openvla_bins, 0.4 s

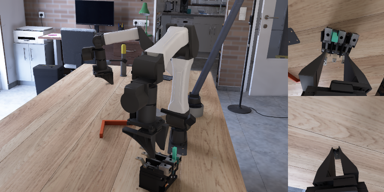R -182 -78 1676, 8 92 38, 35 33 -88, 17. L 41 161 874, -3 94 34, -51 27 -81, 56. Camera 1302, 3 -94 -33

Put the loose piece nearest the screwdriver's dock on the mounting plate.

144 121 61 123 40 106 22 128 128 128 128 128 128 190
